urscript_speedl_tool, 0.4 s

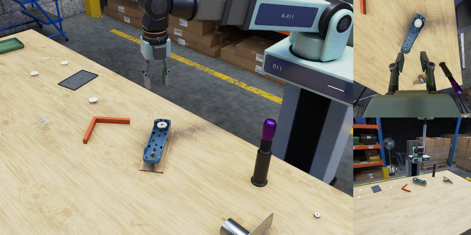R -57 505 884, 0 100 0, 94 0 34, 40. Base. Camera 753, 0 58 81, 100 0 0

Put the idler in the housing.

speedl(in_tool([-0.227, 0.061, 0.049, -0.01, 0.01, -0.32]), a=5)
rq_move(169)
set_base([0.000, 0.000, 0.000])
